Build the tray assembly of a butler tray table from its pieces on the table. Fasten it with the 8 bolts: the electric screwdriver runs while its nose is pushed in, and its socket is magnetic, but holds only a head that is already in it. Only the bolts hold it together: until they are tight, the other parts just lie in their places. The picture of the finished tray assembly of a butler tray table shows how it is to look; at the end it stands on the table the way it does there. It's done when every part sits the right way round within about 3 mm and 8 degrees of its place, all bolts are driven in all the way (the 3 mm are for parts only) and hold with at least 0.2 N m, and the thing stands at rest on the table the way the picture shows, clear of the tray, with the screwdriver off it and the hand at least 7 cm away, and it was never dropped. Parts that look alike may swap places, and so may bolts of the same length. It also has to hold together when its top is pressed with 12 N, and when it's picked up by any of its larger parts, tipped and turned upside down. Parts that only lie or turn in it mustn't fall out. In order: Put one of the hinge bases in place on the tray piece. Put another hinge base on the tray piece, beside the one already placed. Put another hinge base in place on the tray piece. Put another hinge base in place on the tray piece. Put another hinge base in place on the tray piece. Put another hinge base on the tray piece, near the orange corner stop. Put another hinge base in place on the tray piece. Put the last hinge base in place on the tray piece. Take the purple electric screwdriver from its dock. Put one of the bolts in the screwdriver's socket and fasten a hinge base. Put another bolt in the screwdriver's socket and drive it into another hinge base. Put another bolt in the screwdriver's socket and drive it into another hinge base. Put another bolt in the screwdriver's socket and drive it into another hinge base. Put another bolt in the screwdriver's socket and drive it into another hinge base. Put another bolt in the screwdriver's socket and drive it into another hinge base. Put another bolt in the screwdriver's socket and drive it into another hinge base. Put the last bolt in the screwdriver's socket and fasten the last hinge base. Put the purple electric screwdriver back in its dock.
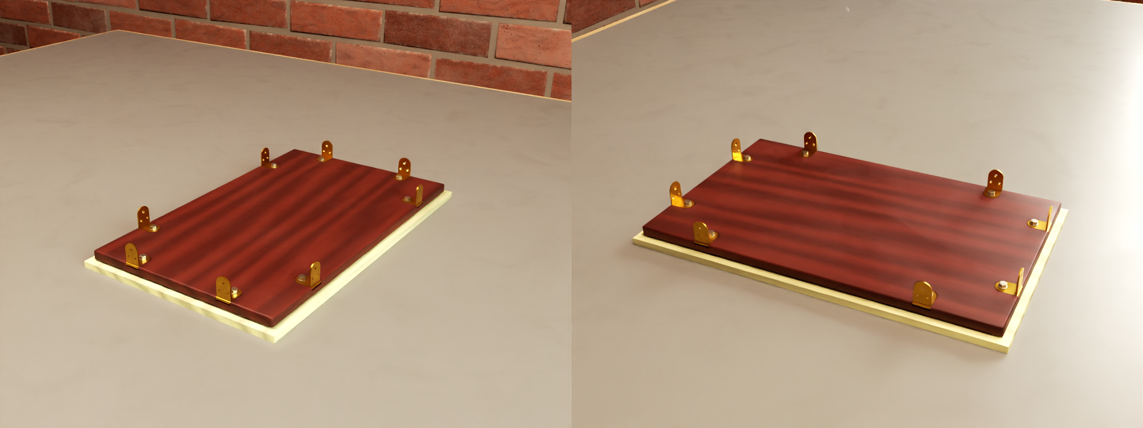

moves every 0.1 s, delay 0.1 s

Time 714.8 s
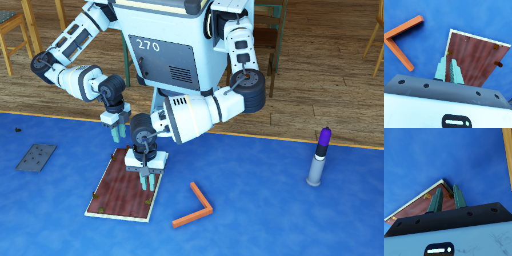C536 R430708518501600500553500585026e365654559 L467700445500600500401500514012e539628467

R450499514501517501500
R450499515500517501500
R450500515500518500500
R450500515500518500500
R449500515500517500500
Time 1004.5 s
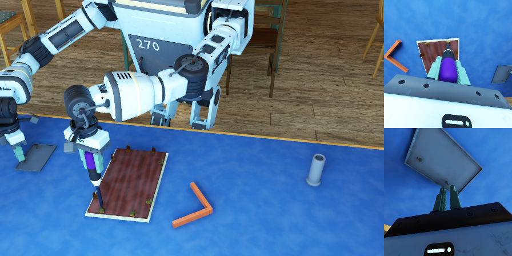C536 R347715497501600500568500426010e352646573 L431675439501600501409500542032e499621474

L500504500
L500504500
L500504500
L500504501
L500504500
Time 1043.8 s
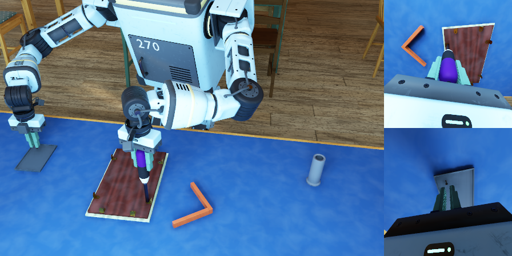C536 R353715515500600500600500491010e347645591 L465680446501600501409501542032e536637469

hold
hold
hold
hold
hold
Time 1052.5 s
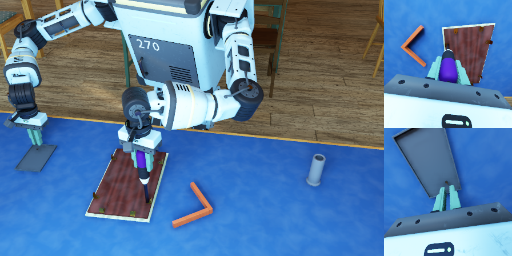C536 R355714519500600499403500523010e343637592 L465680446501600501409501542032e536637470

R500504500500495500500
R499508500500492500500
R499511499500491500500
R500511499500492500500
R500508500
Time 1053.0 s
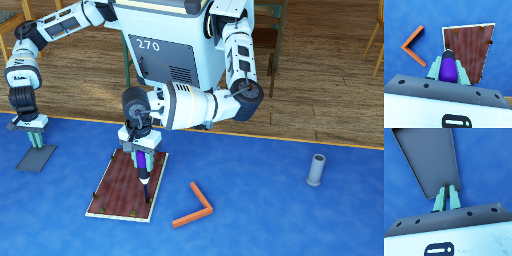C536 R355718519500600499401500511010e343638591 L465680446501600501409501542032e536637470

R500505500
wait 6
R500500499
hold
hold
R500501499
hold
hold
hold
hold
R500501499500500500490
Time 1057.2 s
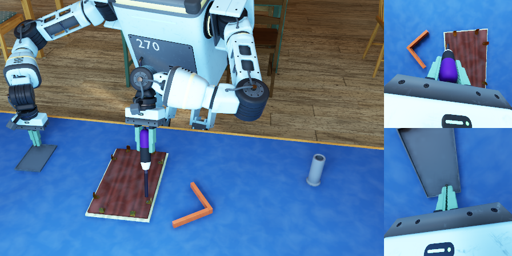C536 R355716518500600499400500509002e343637591 L465676460499592462409515539032e541637470

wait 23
R500499500
R501496500
R502493500500503499500
R505490499500510498500
R510490497499519497500
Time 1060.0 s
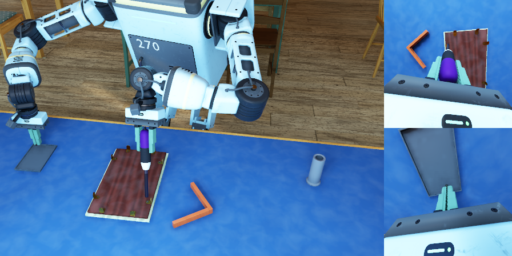C536 R355714518501600499401501513002e343636591 L465676460499592462409515539032e541637470

R516493494499530495500
R520496492500540493500e501503496
R522497491501545491500
R523498490502546491500
R524499490503547490500
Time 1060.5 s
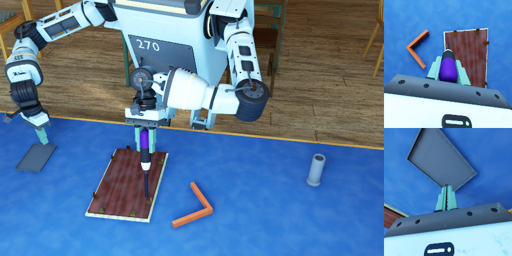C536 R365710514511599495431511572002e343638591 L465677460499592462409515539032e541637470

R524499490504547490500
R524498490505548489500
R524498491507547488500e503506497
R523497491508546488500
R524497491509546487500
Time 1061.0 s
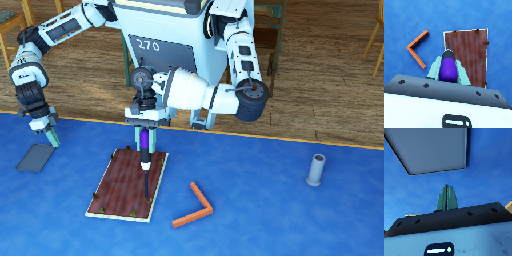C536 R378709509525596489514508599002e345642589 L465676460499592462409515539032e541637470

R524498492511545486500
R524498492512545486500
R524497491513545486500
R524497491514544485500 L500498501
R524498491515544484500e505508496 L498496503502500501500
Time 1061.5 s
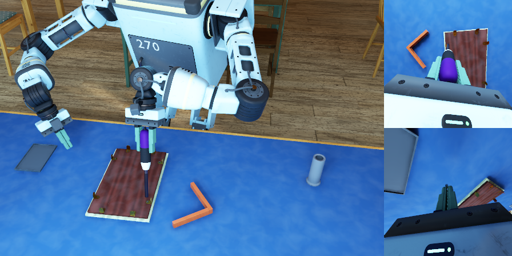C536 R391708504537591483581477554002e348648587 L465676460499592462409515539032e541637470

R524498491517543484500 L494494506505501504500
R524498491518542483500 L489491511510502508500
R524498491519541482500 L485489518515502511500
R524498491520540482500 L481487522518503513500
R524497491521540482500 L479485525520503515500
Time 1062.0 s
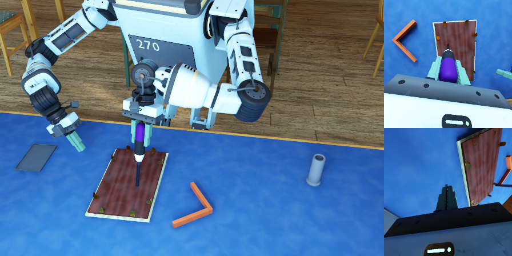C536 R404707499550584478579445472002e352653585 L460672466486597479410496542032e542638470

R524498491522539481500 L478484525521503515500
R524497490523538481500e509509495 L479486524520503514500e500508504
R524498491525537480500 L481489521517503512500
R523497491525536480500 L485492517513502510500
R523499491526535479500 L491497511509501506500
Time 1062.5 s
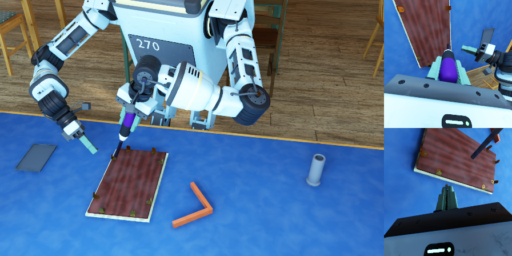C536 R417706494561574473515455412002e357659582 L449666479462591515418459539032e542643472

R522498491525533480500 L496499505504501503500
R520498492522527483500
R516499494518521487500 L499500500
R511500496511513492500
R507501498505506496500
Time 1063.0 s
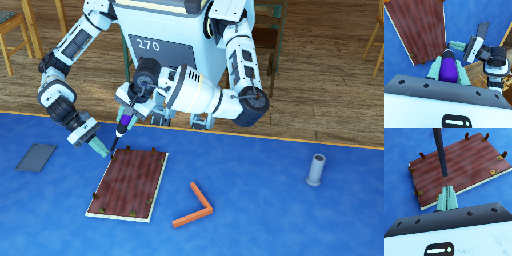C536 R427705490568566468460497408002e363665580 L447665481459589520420454538032e542645473

R503501499502502498500
hold
hold
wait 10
L499502501
L497505502
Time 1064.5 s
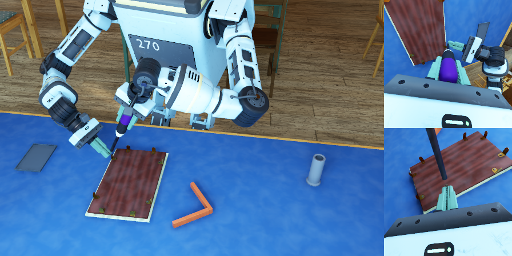C536 R429705489569565468458500409002e364666580 L447665481459589520420454538032e542645473

L496507503501500500500
R500499500 L497505502
L498504501505489498500
L499502501513473494500
L499501501518462492500
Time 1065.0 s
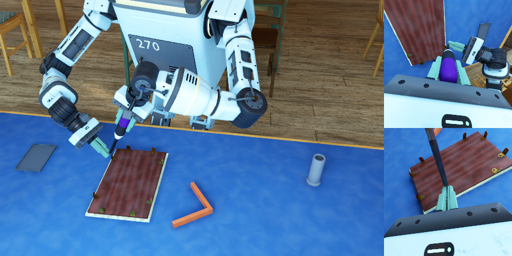C536 R428705489569565468458500409002e364666579 L446669482459589521417454531032e540647474

L499501500519460491500
L499501500509482496500
L499500501492517504500
L500500502480540509500
L501501502477548511500
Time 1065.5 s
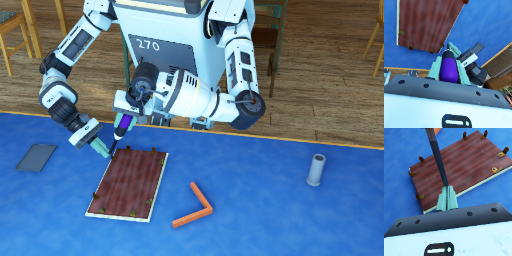C536 R428705489568566468457500409002e364666579 L445669482458588521409459493032e540649475

L501501500478548511500e504492496
L501502499478547511500
L500501499480542509500
L498500500483534507500
L498500501495510502500
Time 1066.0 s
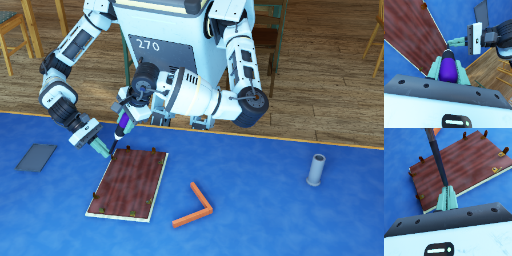C536 R428705489568566468457500410002e364666579 L446669482459589520451459577032e541645473

L499501501511478496500
L500501502521458491500
L500501502523452490500
L499501502524452490500e499506503
L499500501524452490500
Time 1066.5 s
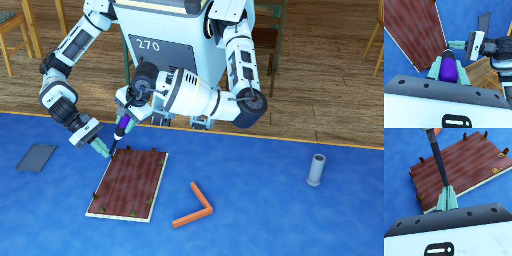C536 R429705489569565468458500409002e364666579 L445669482458589520424454546032e541647474

L499500500518465492500
L500500501509484497500
L500500501
hold
hold
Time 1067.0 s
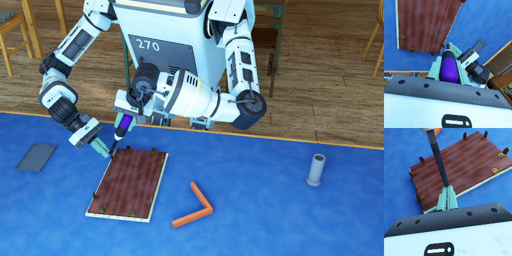C536 R429705489569565468458500409001e364666579 L445669482457588520409458491032e540649475

hold
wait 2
R500500500500500500514
R500501500500500500508
hold
hold
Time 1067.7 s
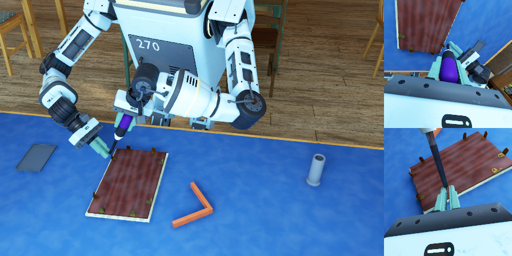C536 R429705489569565468458500409008e364666579 L445670482458588521409458492032e540649475

R499500501
R496498502 L502497497499501500500
R491495504500499502500 L503494493499502499500
R483492510498496507500 L505493484497503497500
R477489515496492512500e481481507 L507495475494506495500
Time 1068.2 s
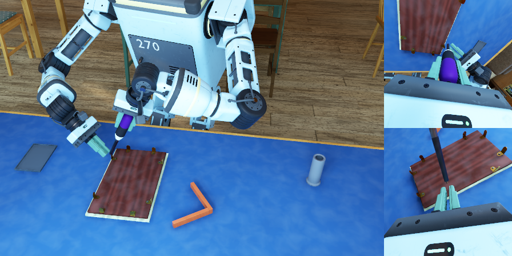C536 R426704491567567469459499409008e363666580 L446668480459589521409459494032e540648474

R472485520495486518500 L509499463491509492500
R470482523495481523500 L509501454490512490500
R468481524496478526500 L508502450490514488500
R467480525497476527500 L508502448490514488500
R467479526498474526500 L508502448490514488500
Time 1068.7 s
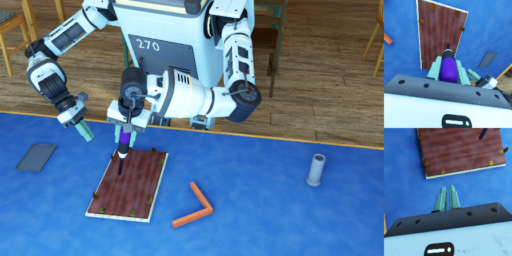C536 R410695502545587480493481402008e352653583 L450669458479597512404477519032e535639470

R467480526501474525500 L509503450491514488500
R467479526503473524500 L508504458493512489500
R469481525505474522500 L507505468495509492500
R474487520505478518500 L505504480496506495500
R481493514504483513500 L502503489
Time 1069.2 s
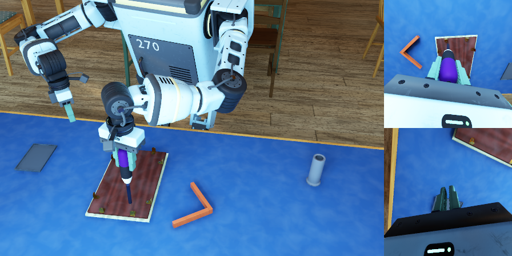C536 R393684516510599496546492412008e346640582 L455671436499600502409498541032e524629468

R489499508503490507500 L501502496499501499500
R495502504502496503500
R499503501
hold
hold
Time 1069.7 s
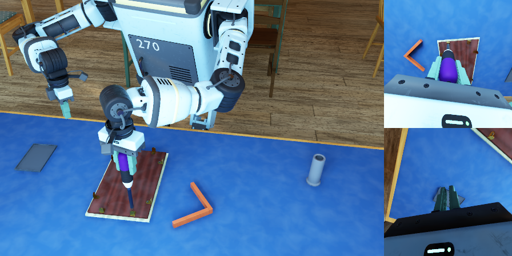C536 R389684519501600500557499418008e345637582 L455672434501600501409500542032e522628468

hold
hold
hold
hold
hold
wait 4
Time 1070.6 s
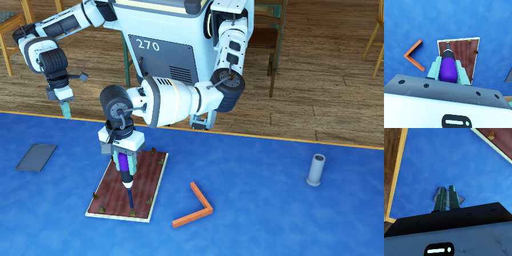C536 R389684519501600500557499418008e345637582 L455672434501600501409500542032e522628468

hold
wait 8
L500500501
L500501502
L500503502
L501503502
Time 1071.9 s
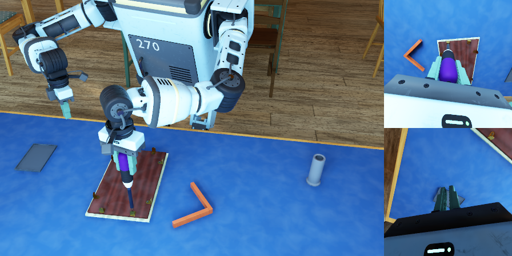C536 R389684519501600500557499418008e345637582 L455672434501600501409500542032e523628468

L501503502
L501503502
L501504502
L501504501
L500505500
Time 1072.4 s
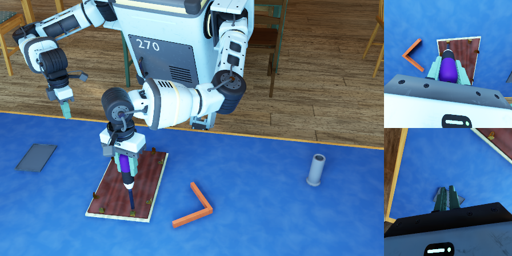C536 R389684519501600500557499418008e345637582 L455675435501600501409500542032e524630468

L500505500
L500505501e501499500
L500504500
L500504500
L500506501
